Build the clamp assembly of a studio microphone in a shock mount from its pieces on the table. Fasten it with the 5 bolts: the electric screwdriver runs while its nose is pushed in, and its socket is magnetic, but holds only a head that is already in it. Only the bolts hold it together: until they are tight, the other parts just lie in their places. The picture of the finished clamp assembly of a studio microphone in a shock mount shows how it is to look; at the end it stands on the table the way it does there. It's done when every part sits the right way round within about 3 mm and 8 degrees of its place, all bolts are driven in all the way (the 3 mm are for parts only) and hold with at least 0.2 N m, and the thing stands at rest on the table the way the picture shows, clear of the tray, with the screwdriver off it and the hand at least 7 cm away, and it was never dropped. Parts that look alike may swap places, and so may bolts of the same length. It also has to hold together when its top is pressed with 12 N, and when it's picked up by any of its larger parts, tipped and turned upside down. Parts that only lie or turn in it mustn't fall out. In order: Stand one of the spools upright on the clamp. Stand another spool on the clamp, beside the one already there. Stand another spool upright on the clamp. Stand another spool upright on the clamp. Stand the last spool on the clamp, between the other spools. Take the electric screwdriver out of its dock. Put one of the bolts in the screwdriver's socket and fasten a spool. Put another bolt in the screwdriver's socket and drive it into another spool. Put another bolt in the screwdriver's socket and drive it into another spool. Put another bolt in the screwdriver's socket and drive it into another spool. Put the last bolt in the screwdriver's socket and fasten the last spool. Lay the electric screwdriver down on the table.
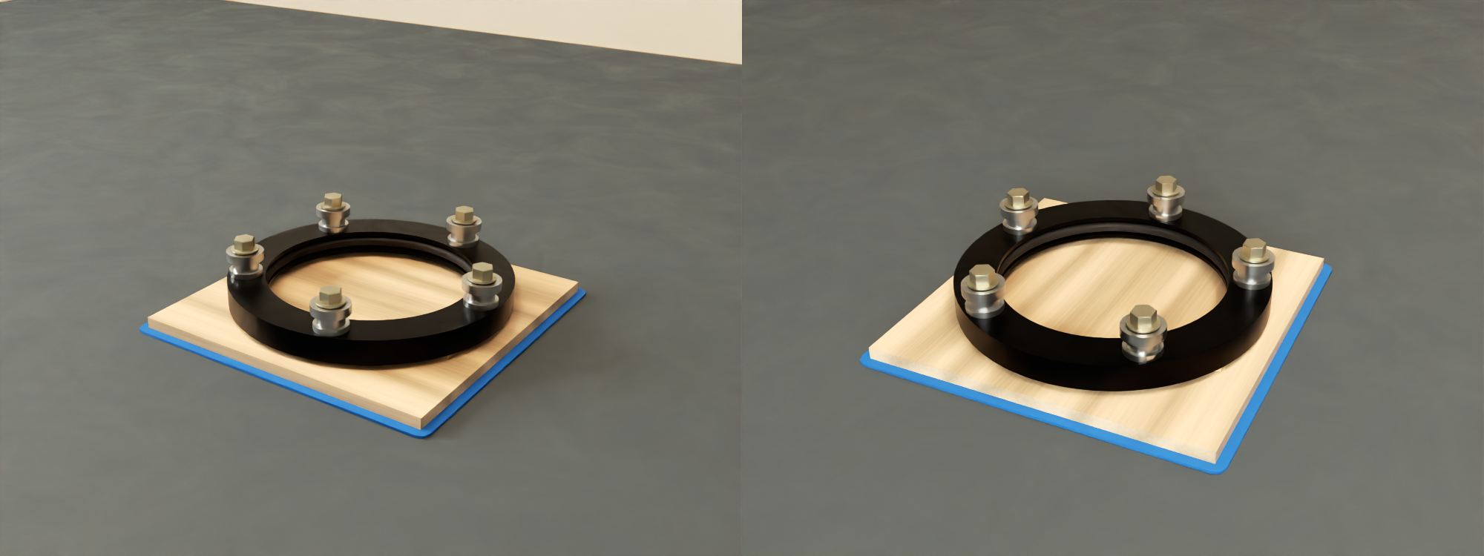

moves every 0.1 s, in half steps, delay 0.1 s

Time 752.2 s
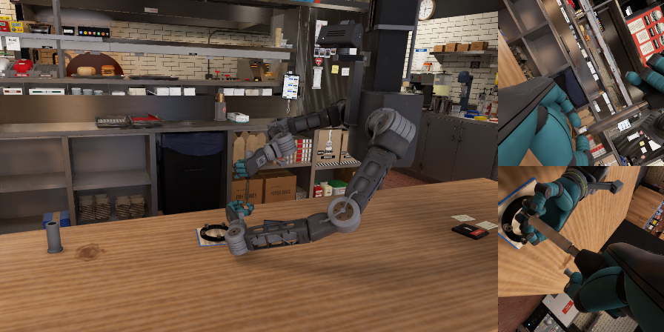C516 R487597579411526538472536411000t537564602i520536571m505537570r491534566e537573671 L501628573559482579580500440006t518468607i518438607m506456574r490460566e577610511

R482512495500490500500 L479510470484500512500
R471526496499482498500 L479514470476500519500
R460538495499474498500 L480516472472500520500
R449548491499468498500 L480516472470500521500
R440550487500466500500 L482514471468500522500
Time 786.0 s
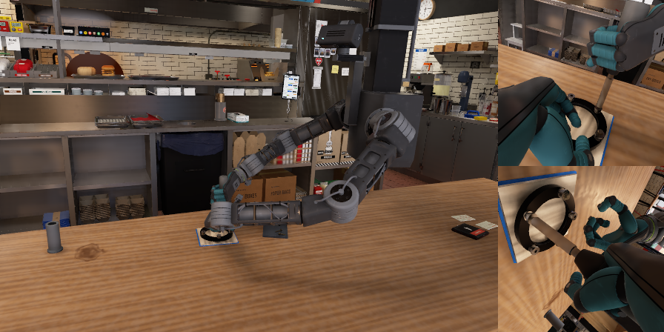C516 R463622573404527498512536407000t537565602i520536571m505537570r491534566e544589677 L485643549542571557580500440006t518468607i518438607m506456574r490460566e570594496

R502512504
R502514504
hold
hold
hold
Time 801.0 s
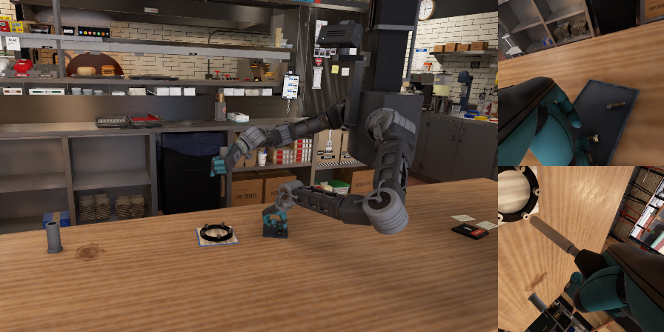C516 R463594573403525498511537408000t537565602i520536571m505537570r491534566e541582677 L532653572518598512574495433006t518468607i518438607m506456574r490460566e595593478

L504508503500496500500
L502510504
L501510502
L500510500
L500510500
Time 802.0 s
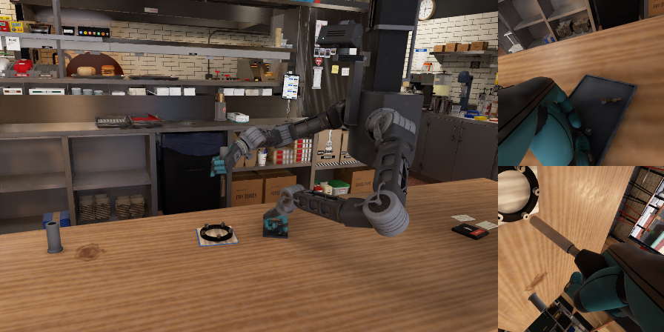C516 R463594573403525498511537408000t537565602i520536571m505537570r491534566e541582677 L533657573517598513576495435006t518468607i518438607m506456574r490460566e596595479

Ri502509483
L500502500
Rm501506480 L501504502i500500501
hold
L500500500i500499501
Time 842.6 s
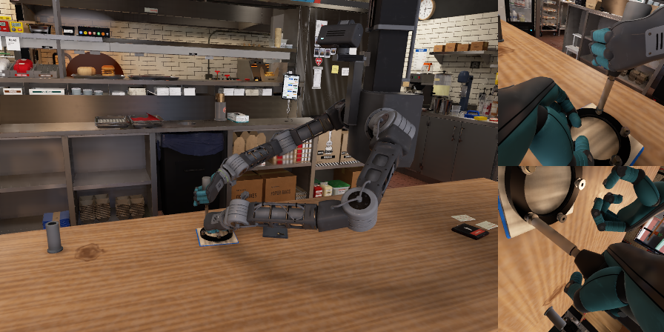C516 R448623569404527498513538409000t537565602i520536571m505537570r491533566e542587663 L478643549515571569598500479005t518468606i518438608m506457574r490460566e581597489

R502514504
hold
Rm502506480
R504512503
R504514503
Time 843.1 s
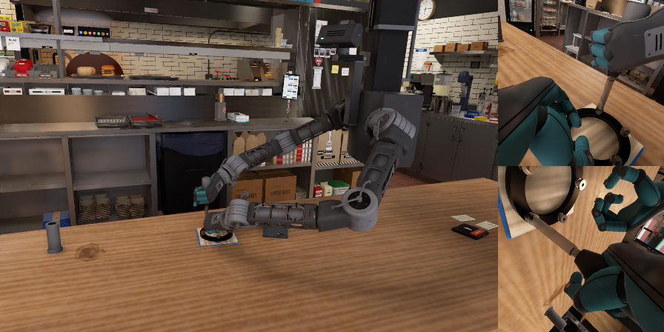C516 R448623569404528498513538408000t537565602i520536571m505537570r491533566e542587663 L478643549515571569598500479005t518468606i518438608m506457574r490460566e581597489

hold
hold
R504514503
Ri502509483
R504514503
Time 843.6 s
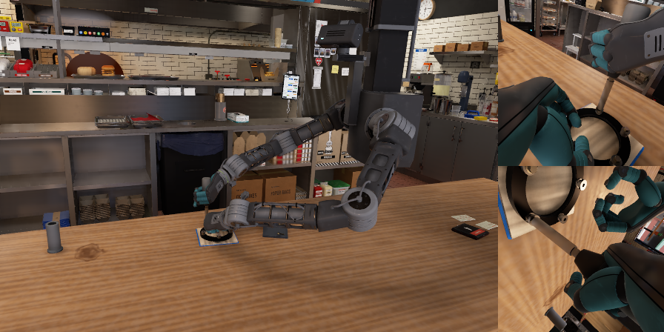C516 R448623569404527498513538408000t537565602i520536571m505537570r491533566e543587663 L478643549515571569598500479005t518468606i518438608m506457574r490460566e581597489

hold
R504514503
hold
hold
R504516503r501509480
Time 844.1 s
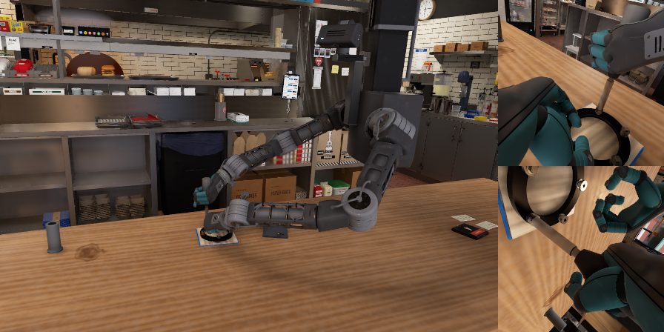C516 R448624569404527498513538409000t537565602i520536571m505537570r491533566e543587663 L478643549515571569598500479005t518468606i518438608m506457574r490460566e581597489

R504514503501502502500
hold
hold
hold
hold
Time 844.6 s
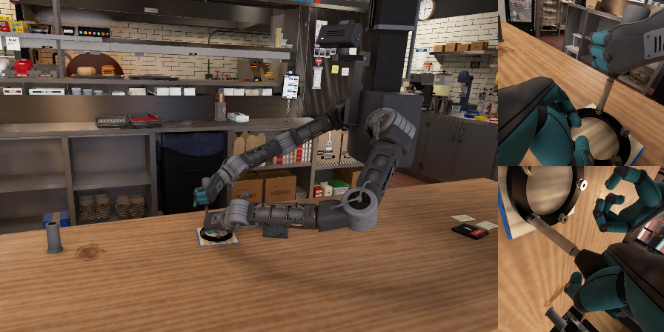C516 R448624569404528498513538408000t537565602i520536571m506537570r491533566e543587663 L478643549515571569598500479005t518468606i518438608m506457574r490460566e581597489

hold
hold
Re512518497
R504490503m501506480
R500394504
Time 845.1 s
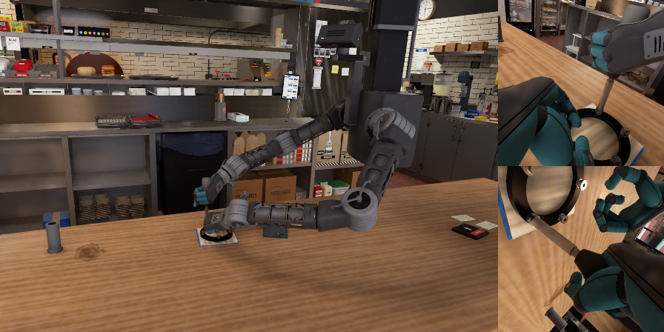C516 R448623569404528498513538409000t537565602i520536571m506537570r491533566e543588663 L478643549515571569598500479005t518468606i518438608m506457574r490460566e581597489

R500316504
R498346501
R497432499i501509483
R501482497
hold
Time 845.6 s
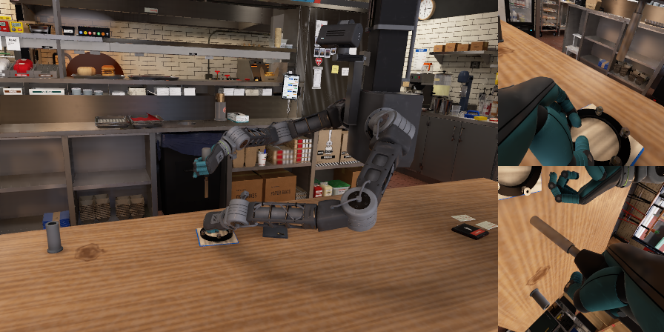C516 R448595569404527499512539409000t537565602i520536571m505537570r491533566e538577667 L479643549515571569598500479005t518468606i518438608m506457574r490460566e581597489

R498498501
hold
hold
hold
hold
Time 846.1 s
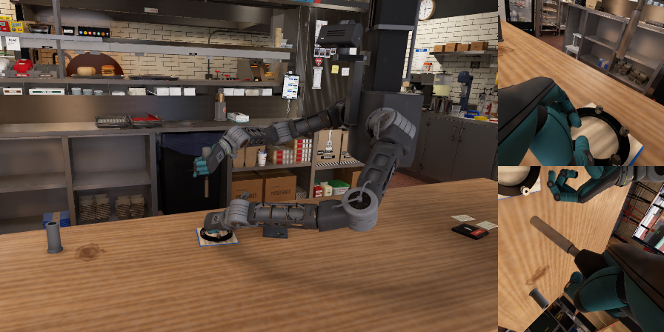C516 R448595569404526499512539409000t537565602i520536571m505537570r491533566e538577667 L479643549515571569598500479005t518468606i518438608m506457574r490460566e581597489

Rr500509480
hold
hold
hold
hold
hold
hold
hold
hold
hold
hold
hold
hold
hold
hold
hold
hold
hold
hold
hold
hold
hold
Rr499508480
hold
hold
hold
hold
hold
hold
hold
hold
hold
hold
hold
hold
hold
Rr500508480
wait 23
Ri502509483
hold
hold
hold
hold
hold
hold
hold
hold
hold
hold
hold
hold
hold
Ri501509483
hold
hold
hold
hold
hold
hold
B502496505
B504489515
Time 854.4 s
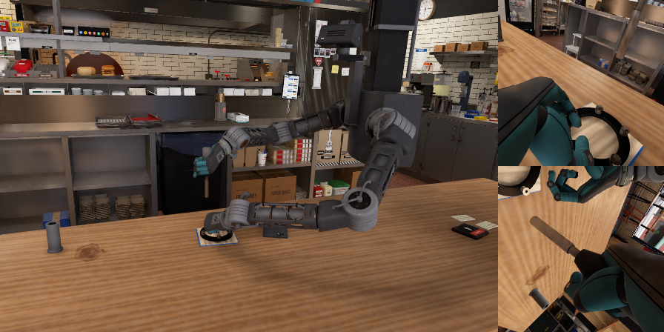C516 R448595569404526499512539409000t537565602i520536571m505537570r491533566e538577667 L479643549515571569598500479005t518468606i518438608m506457574r490460566e581597489

B507481526
B509473536
B511465545
B512457554
B512450562
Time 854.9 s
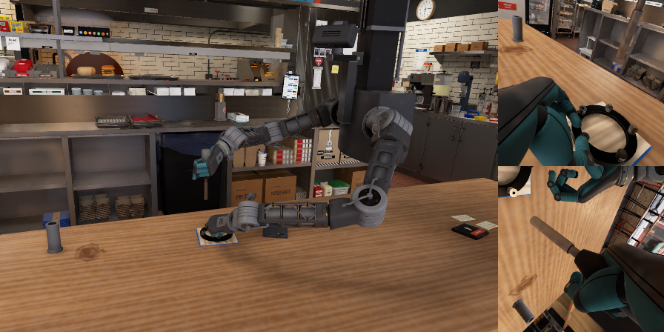C516 R448595560404526486523539411000t537565602i520536571m505537570r491533566e527577668 L482643544506571570600500492005t518468606i518438608m506457574r490460566e589597496

B511444568
B509439572
B506435576
B502433578
B499432579
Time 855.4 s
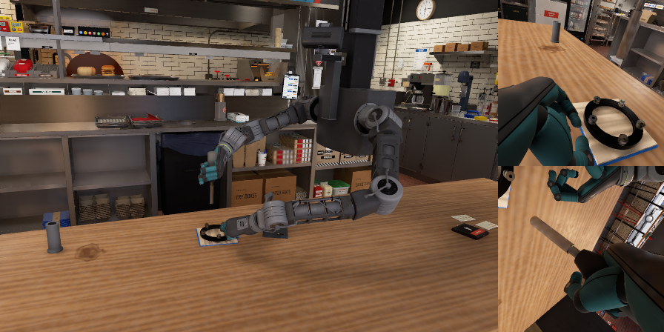C516 R457594546412526461546539420000t537565602i520536571m505537570r491533566e504577671 L494643540486571569598500519005t518468606i518438608m506457574r490460566e610597521

B495433578
B490436576
B487441572
B486447567
R499498498499500498500 B485453560
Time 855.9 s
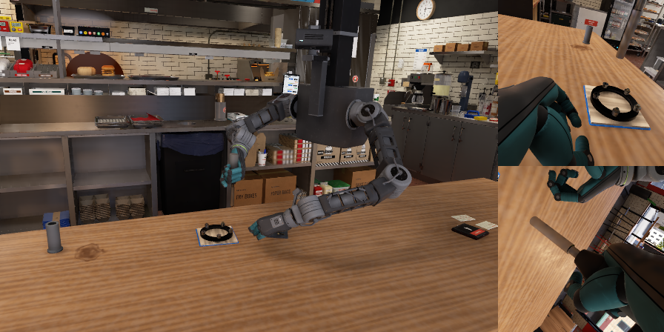C516 R480595541426526438567539437000t537565602i520536571m505537570r491533565e488577673 L516643545467571563589500546005t518468606i518438608m506457574r490460566e632597559

B485460552
B486468544
R502498499 B488476535
B491483525
B494490514
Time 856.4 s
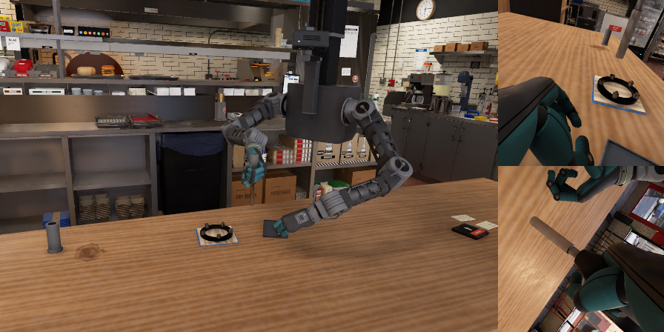C516 R498595541438526426577538449000t537565602i520536571m505537570r491533565e482577673 L533643552457571556579500561005t518468606i518438608m506457574r490460566e645597589

hold
hold
hold
hold
hold
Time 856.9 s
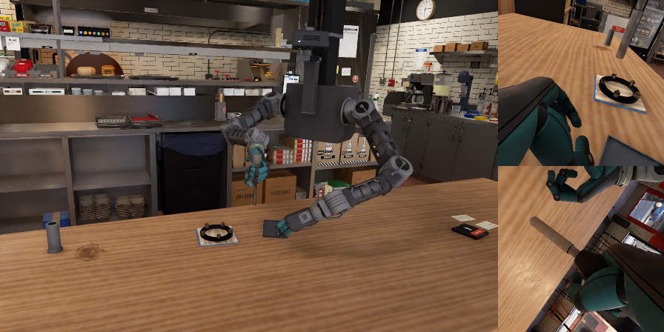C516 R500594541439526425578538450000t537565602i520536571m505537570r491533565e482577673 L535643552456571556578500562005t518468606i518438608m506457574r490460566e647597593

hold
hold
hold
hold
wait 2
L500498500t500499500
